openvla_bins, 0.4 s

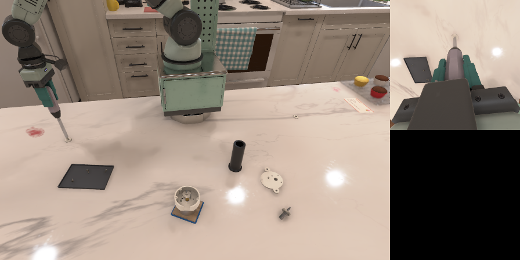R -492 -102 757, -3 77 63, -9 -63 77, 32. Camera 596, 2 -77 -63

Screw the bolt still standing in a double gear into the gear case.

128 130 130 128 128 128 41
